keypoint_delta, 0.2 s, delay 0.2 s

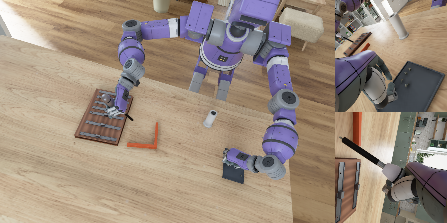R -163 750 505, -79 53 -31, 38 2 -93, 0, tips 36 64 102, 20 37 69, 6 36 68, -9 32 63. L 393 876 378, -4 100 4, 74 6 -67, 1, tips 18 -35 107, 18 -59 108, 6 -44 74, -10 -41 65. Base. Camera 902, 11 81 58, 99 -13 0

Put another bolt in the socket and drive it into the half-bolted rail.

R450500537471454546461455544t499502499i501509488m500507490r499510493 L500500500496500503503500497t500500500i500500500m500500499r500500500
